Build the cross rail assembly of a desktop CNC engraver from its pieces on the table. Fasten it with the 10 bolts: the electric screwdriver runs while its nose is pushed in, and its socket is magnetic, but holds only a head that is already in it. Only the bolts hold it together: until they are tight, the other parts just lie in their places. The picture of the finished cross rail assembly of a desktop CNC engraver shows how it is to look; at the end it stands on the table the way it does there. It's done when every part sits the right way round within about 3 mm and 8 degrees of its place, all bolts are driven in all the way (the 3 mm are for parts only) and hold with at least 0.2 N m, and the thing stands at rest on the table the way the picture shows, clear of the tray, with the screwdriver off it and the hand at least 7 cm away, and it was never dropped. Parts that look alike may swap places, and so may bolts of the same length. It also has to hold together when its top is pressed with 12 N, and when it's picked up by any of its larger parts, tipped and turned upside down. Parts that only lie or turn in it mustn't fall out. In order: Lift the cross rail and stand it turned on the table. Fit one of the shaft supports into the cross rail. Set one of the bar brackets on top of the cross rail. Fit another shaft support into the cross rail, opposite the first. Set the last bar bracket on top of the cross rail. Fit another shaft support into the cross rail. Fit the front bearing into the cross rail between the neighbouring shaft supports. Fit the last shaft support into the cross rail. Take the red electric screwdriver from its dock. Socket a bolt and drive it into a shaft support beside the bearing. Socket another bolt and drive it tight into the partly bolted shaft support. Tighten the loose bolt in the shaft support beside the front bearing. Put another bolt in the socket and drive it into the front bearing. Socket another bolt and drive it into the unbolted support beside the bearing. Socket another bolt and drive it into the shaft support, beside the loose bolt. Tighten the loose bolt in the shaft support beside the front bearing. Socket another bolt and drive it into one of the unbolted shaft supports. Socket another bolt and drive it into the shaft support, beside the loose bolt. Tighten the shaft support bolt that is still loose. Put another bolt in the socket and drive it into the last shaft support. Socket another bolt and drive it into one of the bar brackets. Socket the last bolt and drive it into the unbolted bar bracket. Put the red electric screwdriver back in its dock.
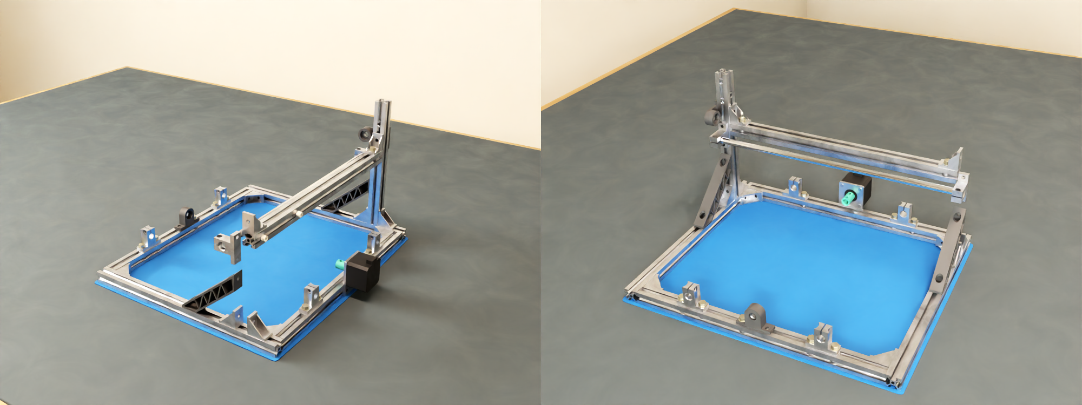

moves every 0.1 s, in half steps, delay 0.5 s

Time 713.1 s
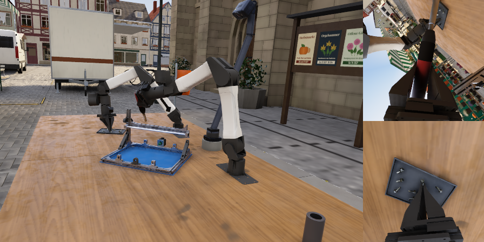C512 R404602621507599485415498448017 L450551581418524553474567430031

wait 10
R498500498
R498494498
R496484499500500502500
R494474499501500504500
R492464500
R494458499503500505503
R498462498506500507500
R498470498510500508496
R498478498513500512500
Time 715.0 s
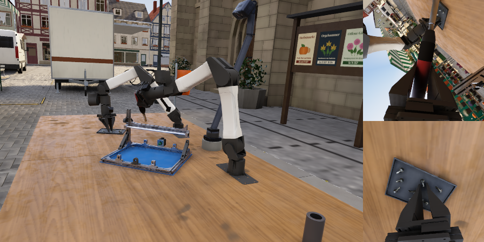C512 R404601620507599485414498448014 L450551581418524553474567430031

R502486498517500513500
R504490499519502513500
R502492502517502513500
R500494502512502510500
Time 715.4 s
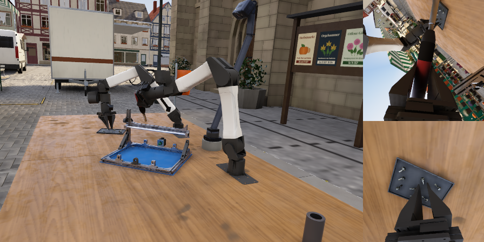C512 R404597621506599486415498448017 L450551581418524553474567430031

R500494500507500507500
hold
hold
hold
